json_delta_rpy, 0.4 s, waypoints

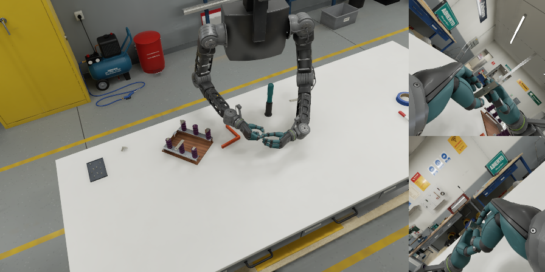R 446 -29 170, 27 95 -18, 96 -26 9, 5, tips 18 33 106, 19 60 108, 6 45 62, -10 43 56. L 450 -27 142, -27 -96 4, -96 27 -11, 27, tips 15 -26 125, 23 -68 125, 6 -68 125, -10 -40 66. Base. Camera 1548 -366 1340, -70 1 -71, 10 99 -8

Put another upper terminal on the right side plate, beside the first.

{"right": {"position": {"x": 0.2, "y": 0.1, "z": 0.2}, "grip": 0.00, "thumb": {"thumb_x": 0.5, "thumb_y": 5.0, "thumb_z": -3.0}, "index": {"index_x": 0.9, "index_y": -5.9, "index_z": -3.0}, "middle": {"middle_x": 0.0, "middle_y": -0.2, "middle_z": 0.6}, "ring": {"ring_x": 0.0, "ring_y": -0.7, "ring_z": 0.5}}, "left": {"position": {"x": -0.7, "y": -1.9, "z": 0.0}, "rotation": {"roll": 0.1, "pitch": 0.0, "yaw": 0.0}, "thumb": {"thumb_x": 0.3, "thumb_y": 0.3, "thumb_z": 0.3}, "index": {"index_x": 0.0, "index_y": -0.2, "index_z": 0.0}, "middle": {"middle_x": 0.0, "middle_y": -0.2, "middle_z": 0.1}, "ring": {"ring_x": 0.0, "ring_y": 0.0, "ring_z": 0.1}}, "base": {"forward": -0.1, "left": -0.1, "turn_left": 0.0}}
